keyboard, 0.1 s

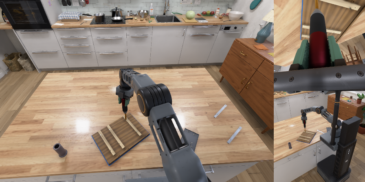R -81 622 568, -12 97 -23, 89 0 -45, 35. Base. Camera 829, 0 68 73, 100 0 0

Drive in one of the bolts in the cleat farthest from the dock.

> x10
